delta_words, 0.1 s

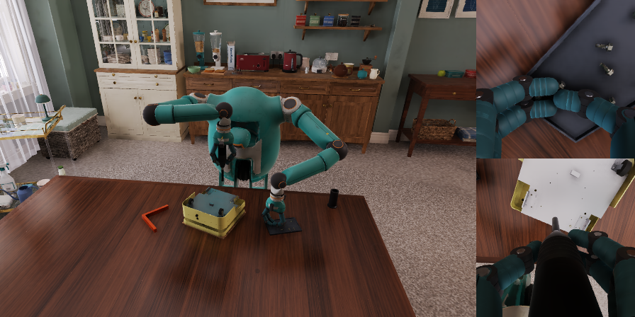R -62 646 1232, -3 100 1, -100 -3 1, 23, tips 0 -20 146, 12 20 146, -12 19 147. L 165 918 1130, -5 100 0, 79 4 -62, 0, tips 0 7 129, 12 -6 131, -12 -6 130. Base. Camera 922, 0 46 89, 100 -1 0

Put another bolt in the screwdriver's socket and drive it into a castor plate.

R up 1 close 15t500531485i500474488m500474489 L down 1t500498499i500502499m500502499 B500500500
